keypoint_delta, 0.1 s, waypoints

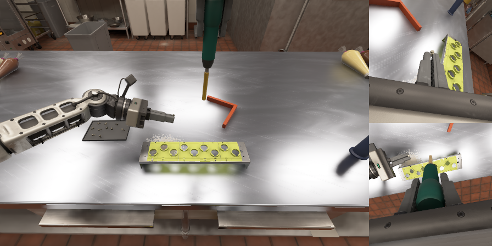R 53 98 363, 0 100 1, 100 0 0, 34. L -44 344 365, 95 32 5, 16 -33 -93, 2. Base. Head 0 45. Camera 434, 0 71 71, 100 0 0

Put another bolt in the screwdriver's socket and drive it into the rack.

R493500500510500500491500500 L513510501505474489510466500 B501500500 E499496
